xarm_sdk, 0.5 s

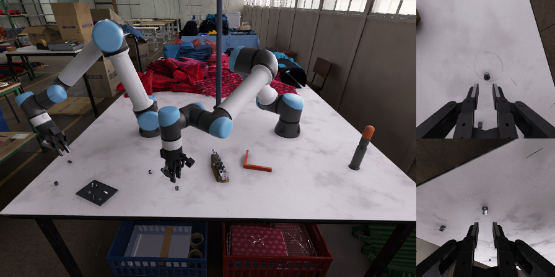R 378 -772 77, 15 39 -91, -93 36 0, 26. L 561 -184 77, 0 0 -100, 87 -50 0, 26. Camera 1267 -17 686, -85 -3 -52, -3 100 -1
right.set_servo_cartesian([377.9, -771.9, 76.6, 179.9, 24.8, -111.0])
right.set_gripper_position(258)
left.set_servo_cartesian([560.9, -183.7, 76.9, 180.0, 0.2, 60.1])
left.set_gripper_position(256)

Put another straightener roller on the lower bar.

right.set_servo_cartesian([378.2, -771.6, 76.6, 179.9, 24.8, -111.0])
left.set_servo_cartesian([561.4, -185.0, 66.4, 179.9, 0.3, 60.1])
